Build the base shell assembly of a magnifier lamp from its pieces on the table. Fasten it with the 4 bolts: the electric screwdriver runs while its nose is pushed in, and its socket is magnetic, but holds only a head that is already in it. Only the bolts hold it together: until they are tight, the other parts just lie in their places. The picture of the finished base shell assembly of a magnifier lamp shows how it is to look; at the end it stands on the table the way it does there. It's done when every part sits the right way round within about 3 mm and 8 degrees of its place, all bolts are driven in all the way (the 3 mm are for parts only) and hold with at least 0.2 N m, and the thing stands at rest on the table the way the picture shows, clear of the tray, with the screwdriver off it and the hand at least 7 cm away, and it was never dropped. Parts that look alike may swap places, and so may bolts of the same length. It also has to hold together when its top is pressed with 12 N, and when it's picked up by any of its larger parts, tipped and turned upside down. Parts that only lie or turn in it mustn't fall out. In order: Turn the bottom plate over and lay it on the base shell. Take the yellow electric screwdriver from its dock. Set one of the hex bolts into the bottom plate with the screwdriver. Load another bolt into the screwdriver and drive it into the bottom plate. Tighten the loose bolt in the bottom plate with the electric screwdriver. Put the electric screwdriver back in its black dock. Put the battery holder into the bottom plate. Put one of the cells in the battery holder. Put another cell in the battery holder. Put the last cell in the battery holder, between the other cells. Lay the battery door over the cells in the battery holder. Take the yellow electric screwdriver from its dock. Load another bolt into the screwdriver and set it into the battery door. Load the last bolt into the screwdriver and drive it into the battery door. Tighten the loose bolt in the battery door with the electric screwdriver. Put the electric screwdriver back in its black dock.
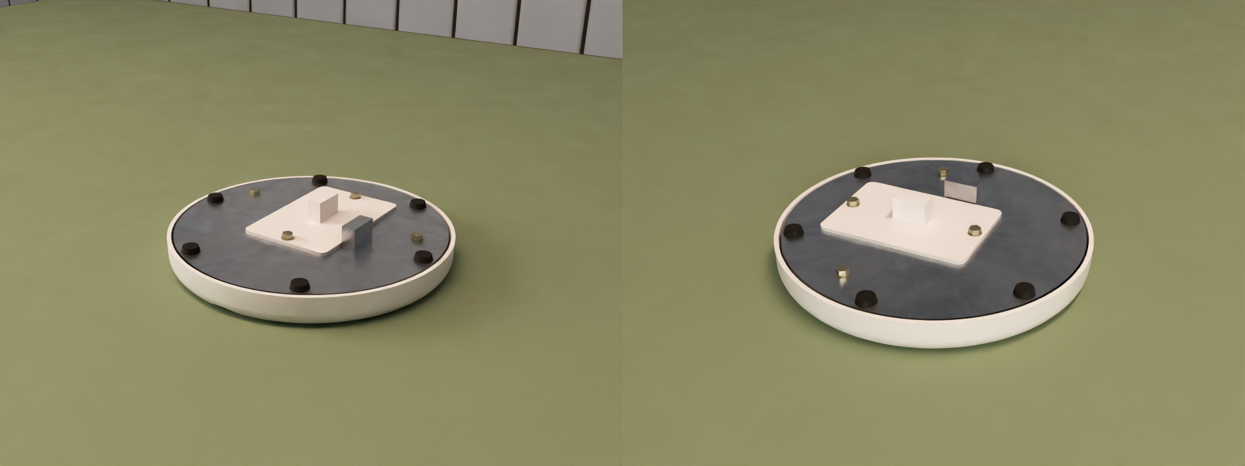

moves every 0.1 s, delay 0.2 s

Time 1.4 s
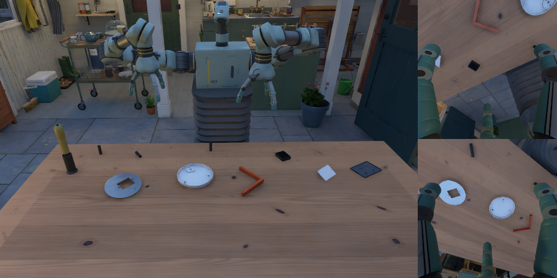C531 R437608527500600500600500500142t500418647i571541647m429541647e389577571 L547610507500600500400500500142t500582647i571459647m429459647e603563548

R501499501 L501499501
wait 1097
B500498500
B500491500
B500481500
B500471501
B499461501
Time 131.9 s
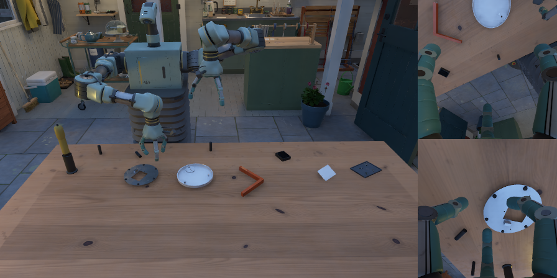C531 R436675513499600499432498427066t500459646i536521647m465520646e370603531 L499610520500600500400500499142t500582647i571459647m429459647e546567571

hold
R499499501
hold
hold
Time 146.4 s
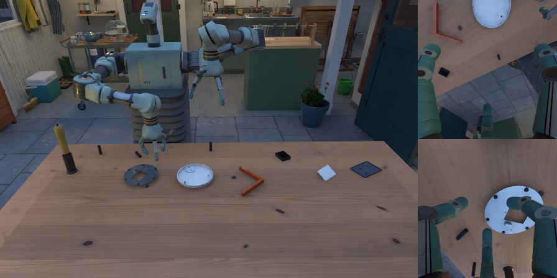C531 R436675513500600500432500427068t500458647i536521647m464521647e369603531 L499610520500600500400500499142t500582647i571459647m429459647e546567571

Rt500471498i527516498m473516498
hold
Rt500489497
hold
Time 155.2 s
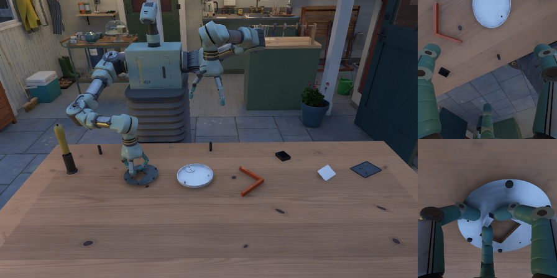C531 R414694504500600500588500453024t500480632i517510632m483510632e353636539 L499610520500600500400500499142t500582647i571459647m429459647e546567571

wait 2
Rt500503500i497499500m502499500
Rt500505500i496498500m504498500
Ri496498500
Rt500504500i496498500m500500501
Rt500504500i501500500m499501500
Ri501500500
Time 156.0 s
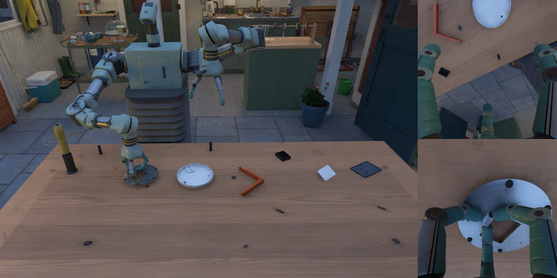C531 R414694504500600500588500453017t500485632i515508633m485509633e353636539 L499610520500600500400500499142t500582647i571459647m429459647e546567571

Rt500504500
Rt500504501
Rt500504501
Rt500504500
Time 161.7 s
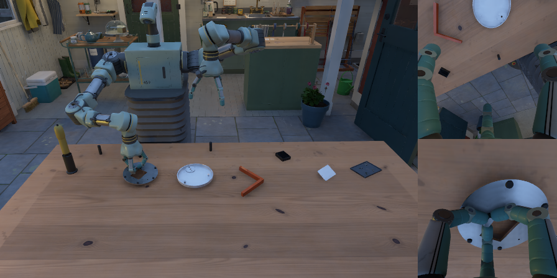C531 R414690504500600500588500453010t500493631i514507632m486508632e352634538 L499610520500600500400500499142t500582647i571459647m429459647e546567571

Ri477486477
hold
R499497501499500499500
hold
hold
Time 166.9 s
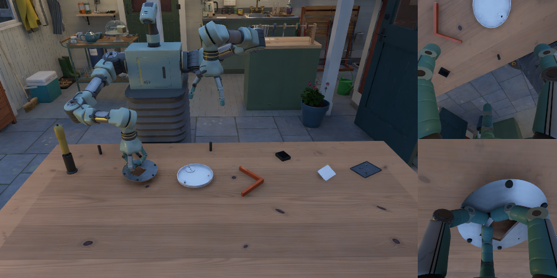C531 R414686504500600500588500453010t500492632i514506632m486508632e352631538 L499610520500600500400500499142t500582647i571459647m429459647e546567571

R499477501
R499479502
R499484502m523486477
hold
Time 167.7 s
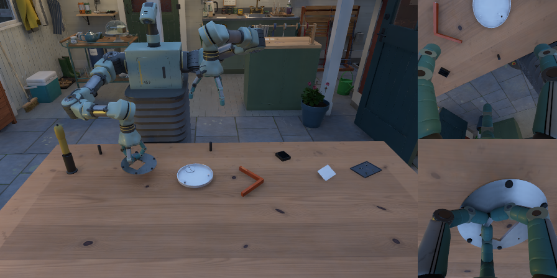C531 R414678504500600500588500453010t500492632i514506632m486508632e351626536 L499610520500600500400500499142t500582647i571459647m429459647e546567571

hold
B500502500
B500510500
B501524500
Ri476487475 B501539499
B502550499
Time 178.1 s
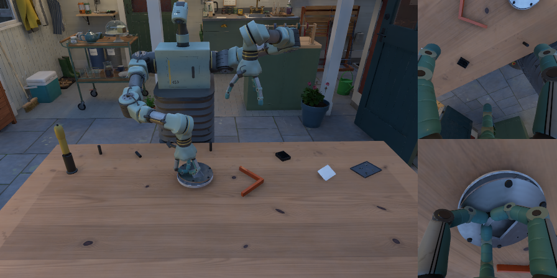C531 R474687494505600503591494542010t500492633i514506632m485507632e413624533 L536610519500600500400500499142t500582647i571459647m429459647e583567570

R501499503
R502498503
R501499502
R500500501501500498500
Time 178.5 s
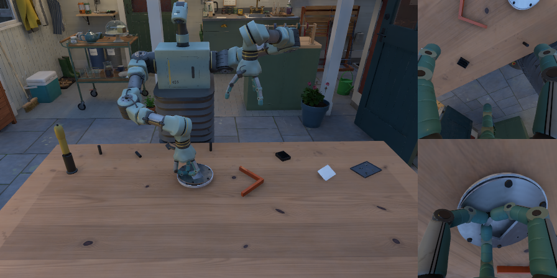C531 R474689494507600503591492541010t500492633i514506632m485507632e411626533 L536610519500600500400500499142t500582647i571459647m429459647e583567570

R499501501501500497500
R499501501502500496500
R498500501502500496500
R498500501502500496500
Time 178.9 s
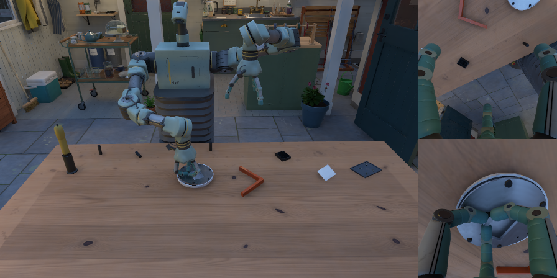C531 R474690494508600504591491541010t500492633i514506632m485507632e412627533 L536610519500600500400500499142t500582647i571459647m429459647e583567570

R498499501501500496500
R498499501i482492484m518494486
hold
R498500501t500507495i485494488m515495489
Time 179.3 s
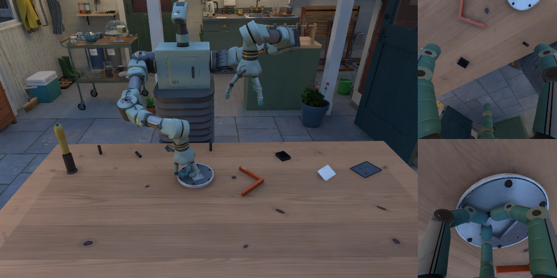C531 R474692494512599506590487541010t500492633i514506632m485507632e411628534 L536610519500600500400500499142t500582647i571459647m429459647e583567570

Rt500503498i494497496m506498496
Rt500499500i501500500m499500500
Rt500498500i502501500m498501500
Rt500496500i503502500m498501500
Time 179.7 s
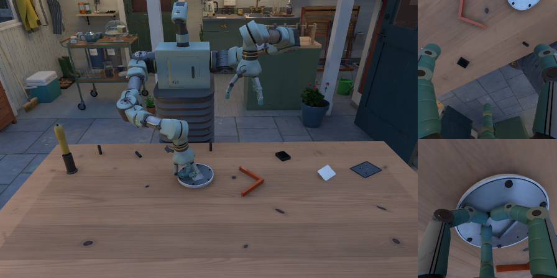C531 R474692494513599506590486541010t500492633i514506632m485507632e410629534 L536610519500600500400500499142t500582647i571459647m429459647e583567570

Rt500495501i503502500m497502500
Rt500495501
Rt500495501i499500500m499501500
Ri498499500m502499500
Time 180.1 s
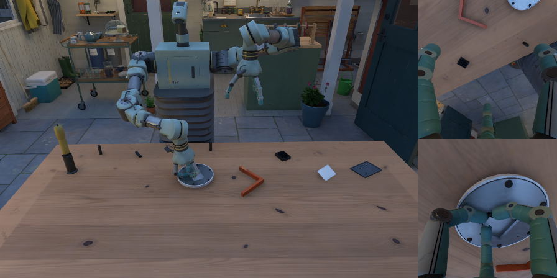C531 R474692494513599506590486541016t500490632i517507633m482508633e410629534 L536610519500600500400500499142t500582647i571459647m429459647e583567570

Rm504498499
Rt500497502
R498498502m502499500
R498495502m502499500
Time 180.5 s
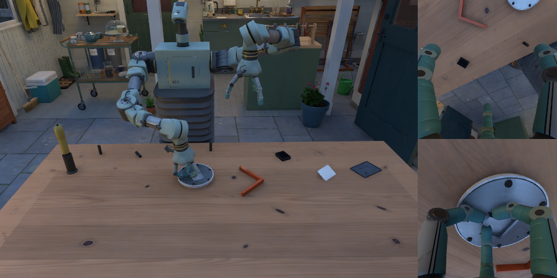C531 R474691494513599506590486541017t500487632i516507633m483508632e410629534 L536610519500600500400500499142t500582647i571459647m429459647e583567570

R498488502
R499482502
R499478502t500501500m503499499
R499480502t500498499i499501500m501500500
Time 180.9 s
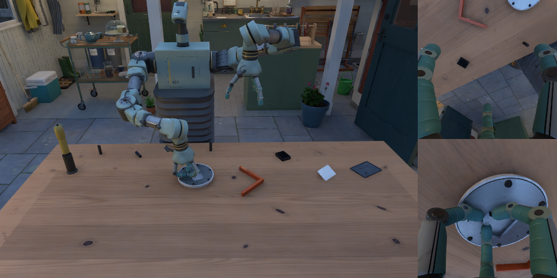C531 R474691494513599506590486541018t500485633i516507633m483508633e410628534 L536610519500600500400500499142t500582647i571459647m429459647e583567570

R499486501m500501500
Ri499501500
hold
Ri500501500
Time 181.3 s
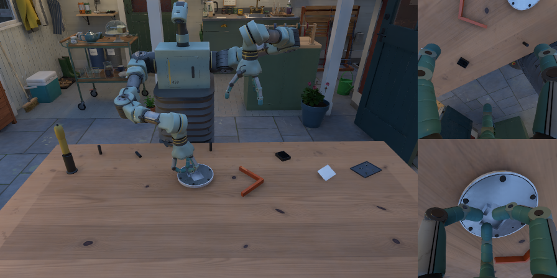C531 R474684494513599506590486541017t500484633i515508633m486507632e408624533 L536610519500600500400500499142t500582647i571459647m429459647e583567570

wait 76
R499498501
R499495501
R499490501
R500480501
R500471502
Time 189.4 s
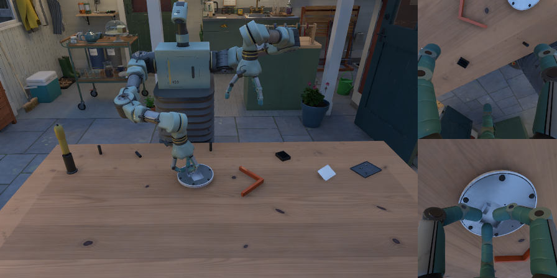C531 R474684494513599506590485541018t500483633i515509633m485508632e409624533 L536610519500600500400500499142t500582647i571459647m429459647e583567570

R501462502
R500458502
R500455501
R499455501
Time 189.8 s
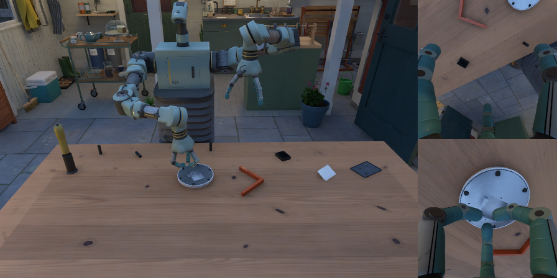C531 R474676495513599506590485541018t500483633i515509633m485508632e408619532 L536610519500600500400500499142t500582647i571459647m429459647e583567570

R498455501
R497456501e504475499
R498456501 Le498501498
R499456501
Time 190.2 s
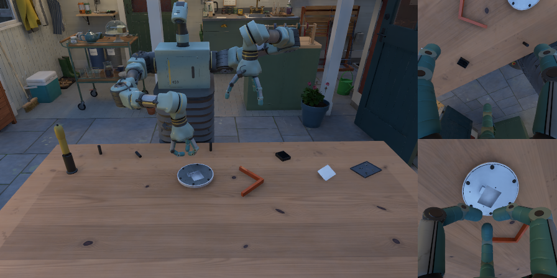C531 R474662494513599506590486541018t500483633i515509633m485508632e408610531 L536610519500600500400500499142t500582647i571459647m429459647e583567570

R500457501
R499454501
R499453500
R499455501
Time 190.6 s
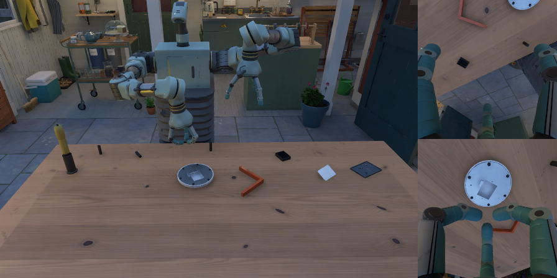C531 R474648494513599506590485541018t500483633i515509633m485508632e409602530 L536610519500600500400500499142t500582647i571459647m429459647e583567570

R500457501
R499460501
R499468501
R498477501
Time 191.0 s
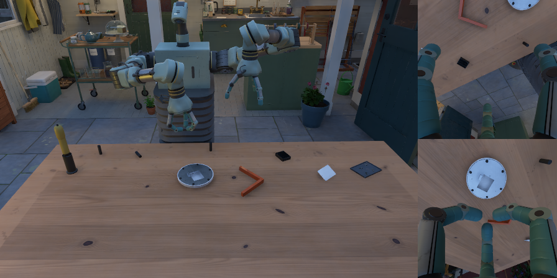C531 R474633494513599506590486541018t500483633i515509633m485508632e411591531 L536610519500600500400500499142t500582647i571459647m429459647e583567570

R498487502
hold
hold
hold
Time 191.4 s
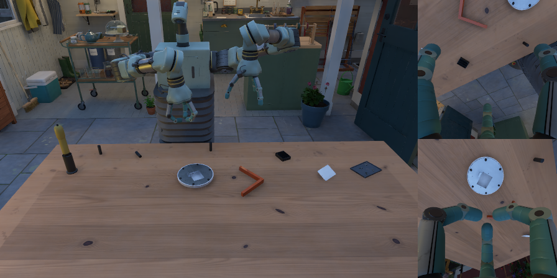C531 R474624494513599506590486541018t500483633i515509633m485508632e412584533 L536610519500600500400500499142t500582647i571459647m429459647e583567570

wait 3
Rt500499501i501501501m499501501
Rt500488509i510506509m489507509
Rt500467516i530517517m470518517
Rt500447514i542524514m457525514
Rt500450505i541524505m459524505
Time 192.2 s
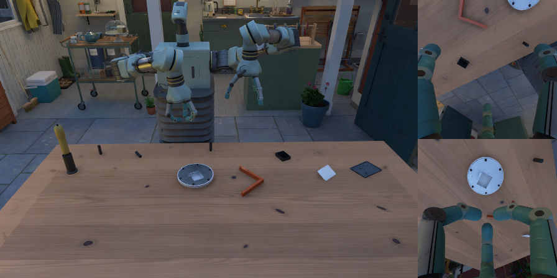C531 R474624494513599506590486541024t500480635i517510635m483510635e412584533 L536610519500600500400500499142t500582647i571459647m429459647e583567570

Rt500467498i530518498m470517498
hold
hold
Ri502501499
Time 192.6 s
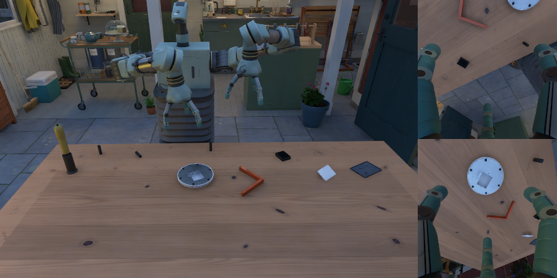C531 R474624494513599506590486541133t500423648i564537649m436537649e412584533 L536610519500600500400500499142t500582647i571459647m429459647e583567570

hold
hold
hold
R498498501500499500500
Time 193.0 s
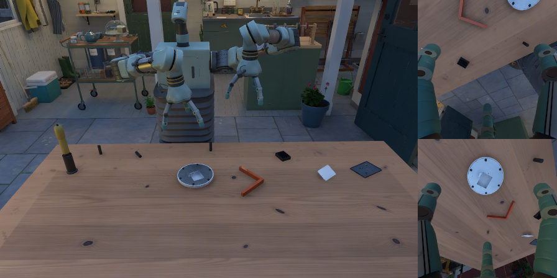C531 R474624494513599506590486541142t500418647i570541647m430540647e412584533 L536610519500600500400500499142t500582647i571459647m429459647e583567570

R493498502500497500500
R485498503499493500500t500502500i499499500m501500500
R472498505498486500500t500511503i486491504m514492504
R459499507497479500500t500521505i472484506m528484506
R445499509496471500500t500532504i458476503m542476503
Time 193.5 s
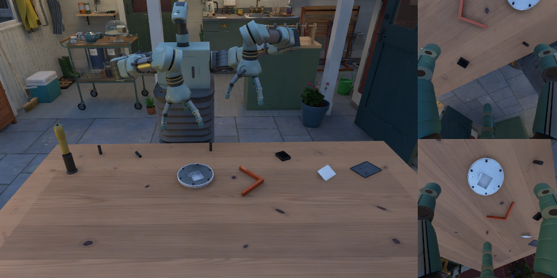C531 R472624494513599506589486544142t500419647i570541647m430540647e411584533 L536610519500600500400500499142t500582647i571459647m429459647e583567570

R435500509495466499500t500526501i466480499m534480499
R429500510495463499500t500522498i472484494m528484494
R428500510496462500500t500513497i485491494m516491494
R430499512496462501500t500499498i503502498m497502498
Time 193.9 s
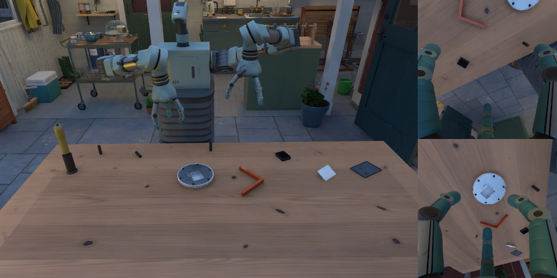C531 R459624496511599505576488564079t500445652i538522652m462522652e395583534 L536610519500600500400500499142t500582647i571459647m429459647e583567570

R431498512496461501500t500494498i516509500m484509500
R430498512496461501500t500482498i530517500m470517500
R428498511496461500500t500509498i504502499m495503499
R427499510497462501500t500504499i503502499m496502499
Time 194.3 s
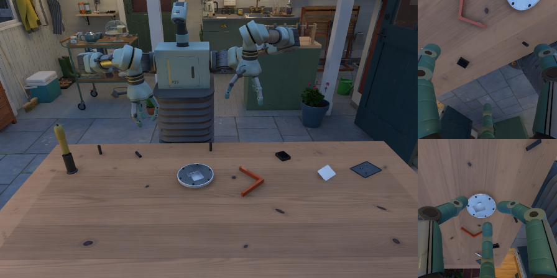C531 R433624499509599504536493593053t500456649i526515647m474515648e374581541 L536610519500600500400500499142t500582647i571459647m429459647e583567570

R427499509497462501500t500496499i506504499m494504499
R426499509497461501500t500487499i511507499m489506499
R426498510497460501500t500498499i503501499m498501499
R427498511497460501500t500500499i501500500m499500500
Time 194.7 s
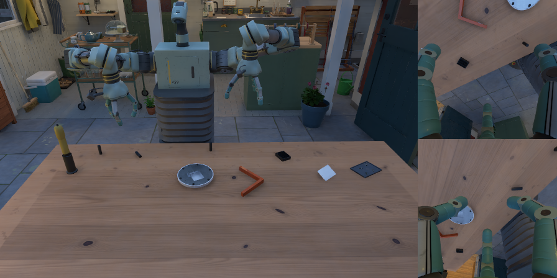C531 R409624502507600503493497600073t500455647i538522647m462522647e358579551 L536610519500600500400500499142t500582647i571459647m429459647e583567570

R428498511497460502500t500505500i496498500m504498500
R429498510497461502500t500505500i493496500m507496500
R429498509498461502500t500514498i482490497m518490497
R429498508498461502500t500525494i470483490m530483490
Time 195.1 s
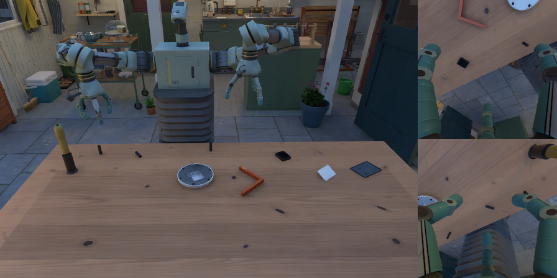C531 R384624505505600502450501586083t500450646i543525647m457525647e345577563 L536610519500600500400500499142t500582647i571459647m429459647e583567570

R431499508498462502500t500527493i469482488m531482488
R433502509498465502500t500497502i507504503m493504503
R439506509499469502500t500486505
R450510508499476502500
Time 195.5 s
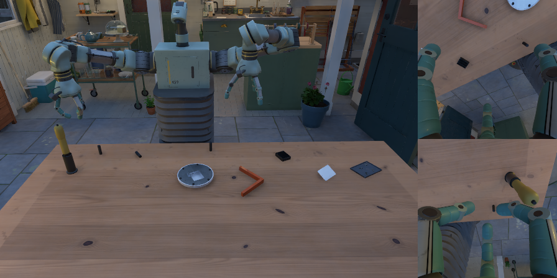C531 R360624507502600501417501556025t500475642i516509639m484509639e337576573 L536610519500600500400500499142t500582647i571459647m429459647e583567570

R464511506500484501500
R478510504500491501500
R489507503
hold
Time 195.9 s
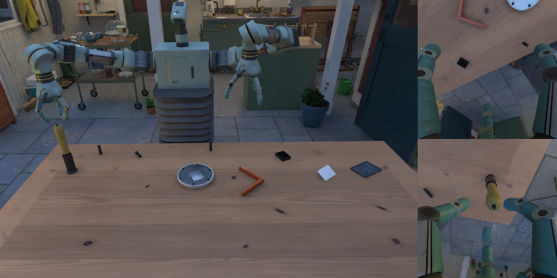C531 R342627510501600500404500529060t500461647i532519646m468519647e333578579 L535610519500600500400500499142t500582647i571459647m429459647e583567570

hold
hold
hold
hold
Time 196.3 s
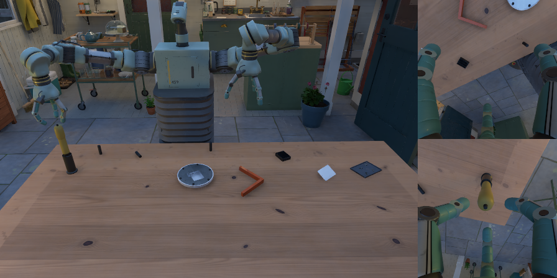C531 R339629510500600500403500526061t500461647i533519647m467519647e332579580 L535610519500600500400500499142t500582647i571459647m429459647e583567569

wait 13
R501499501
R501502502
R502507502
R503515503
R503523502
R502528502
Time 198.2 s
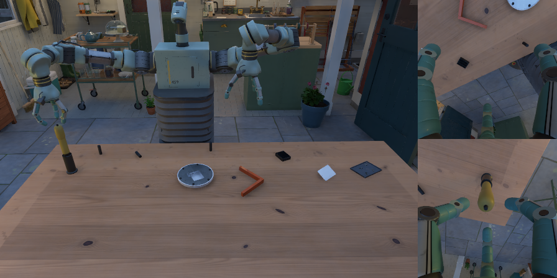C531 R339630510500600500403500526061t500461647i533519647m467519647e332580580 L536610519500600500400500499142t500582647i571459647m429459647e583567570

R500531502
R499531502
R499531502
R501525501
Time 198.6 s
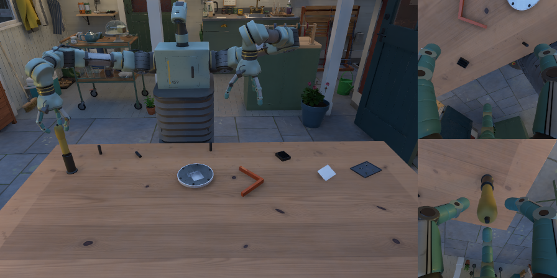C531 R339640511500600501403500526061t500461647i533519647m467519647e330584580 L535610519500600500400500499142t500582647i571459647m429459647e583567570

R502519501
R502510501
hold
hold
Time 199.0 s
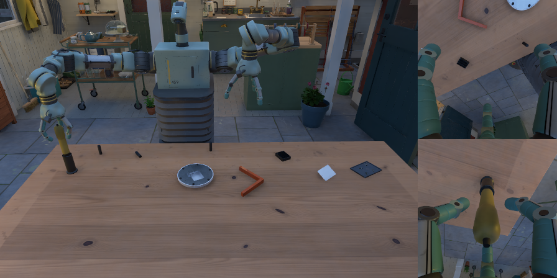C531 R339649511500600501403500526061t500461647i533519647m467519647e329589581 L535610519500600500400500499142t500582647i571459647m429459647e583567570

Rt500504500i497498500m503498500
Rt500505500i496497500m504497500
Rt500505500m504497500
Rt500505500i496498500m505497500
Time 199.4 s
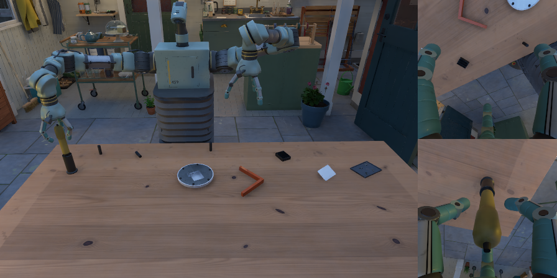C531 R339650511500600500403500526058t500463647i532519647m468518647e329589581 L535610519500600500400500499142t500582647i571459647m429459647e583567570

Rt500505500i496498500m505498500
Rt500505500i496498500m505498500
Rt500505500i496498500m505498500
Rt500505500i496498500m504497500
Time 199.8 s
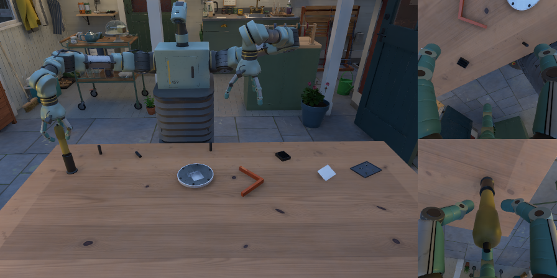C531 R339650511500600500403500526046t500469647i527516646m474515647e329589581 L535610519500600500400500499142t500582647i571459647m429459647e583567570

Rt500505500i496498500m504497500
Rt500505500i496498500m504497500
Rt500505500i496498500m505497500
Rt500505500i496498500m505497500
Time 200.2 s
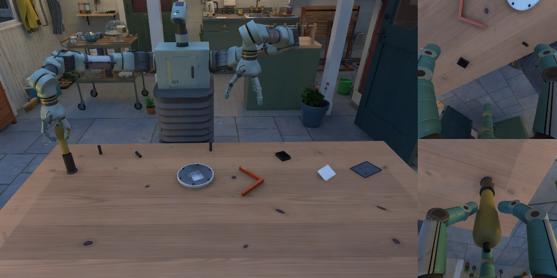C531 R339650511500600500403500526035t500475647i523513646m478512647e329589581 L535610519500600500400500499142t500582647i571459647m429459647e583567570

Rt500501500i500499500m501499500
Rt500511495i486492494m514492493
Rt500523488i473484483m528484482
Rt500531480i463479471m537479469
Rt500530481i465479472m536479471
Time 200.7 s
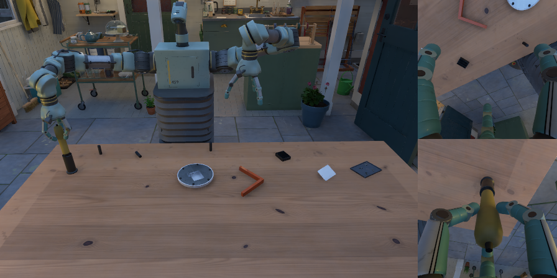C531 R339650511500600500403500526028t500479647i520512647m481511647e329589581 L535610519500600500400500499142t500582647i571459647m429459647e583567570

Rt500529482
Rt500528483i466479473
hold
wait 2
R501496501
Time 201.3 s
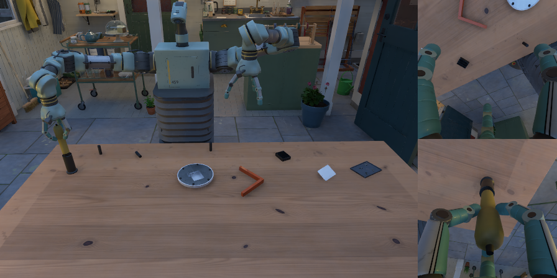C531 R339650511500600500403500526025t500480645i519512645m483510646e329589581 L535610519500600500400500499142t500582647i571459647m429459647e583567570

R501492501
R501487501
R501477502
R501470502m534479472
R501464502
R501462502
